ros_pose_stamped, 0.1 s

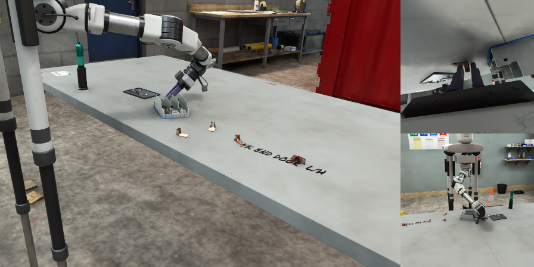R 730 38 782, -62 34 -71, -50 -87 2, 17. Base. Camera -193 -1081 1210, 65 65 -38, 72 -70 4
pose: {position: {x: 0.7296, y: 0.0375, z: 0.7816}, orientation: {x: -0.891, y: 0.243, z: 0.372, w: 0.089}}
gripper: {position: 0.0173}
base: {forward: 0.0000, left: 0.0000, turn_left: 0.000}

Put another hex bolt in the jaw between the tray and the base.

pose: {position: {x: 0.7324, y: 0.0360, z: 0.7896}, orientation: {x: -0.891, y: 0.243, z: 0.372, w: 0.089}}
gripper: {position: 0.0243}
base: {forward: 0.0000, left: -0.0001, turn_left: 0.000}
